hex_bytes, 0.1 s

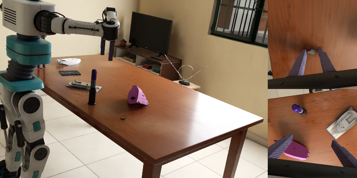R -116 448 1888, 0 100 0, -43 0 90, 128. L -639 709 2384, 0 100 0, 63 0 78, 38. Base. Camera 726, 4 32 95, 99 -12 0

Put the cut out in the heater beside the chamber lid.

800800800800800800000800800800800800800D51800800800
